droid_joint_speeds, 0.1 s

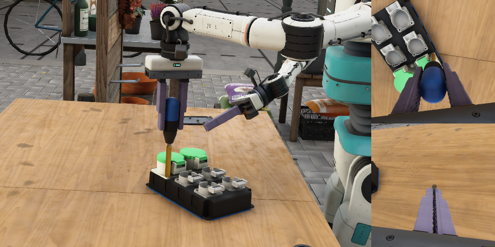R joints 30 39 -81 114 -25 -47 -84, 463 -25 840, 77 45 -45, 34 -89 -31, 3. L joints 78 52 -76 79 82 -92 -39, 529 359 947, 1 -1 -100, 91 43 0, 36. Torso joints 408. Base. Camera 337 1789 1363, 10 -96 -27, -99 -12 6

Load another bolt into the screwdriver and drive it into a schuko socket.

[-0.24, -0.39, -0.10, -0.40, -1.03, 0.02, 0.02, 1.00, 0.00, 0.00, 0.00, 0.00, 0.00, 0.00, 0.00, 1.00, 0.000, 0.000, 0.000, 0.00]
